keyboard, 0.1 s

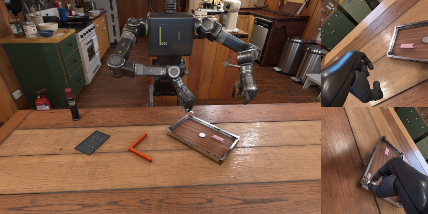R 155 582 880, 0 100 0, 73 0 -68, 0, tips 15 38 125, 16 56 126, 6 45 64, -10 42 57, -21 41 52. L 417 496 818, 0 100 0, -5 0 100, 19, tips 17 -23 106, 17 -71 107, 6 -44 74, -10 -40 66, -21 -39 60. Base. Camera 658, 0 54 84, 100 0 0

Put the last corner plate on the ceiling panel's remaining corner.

R> a1 f6 s1
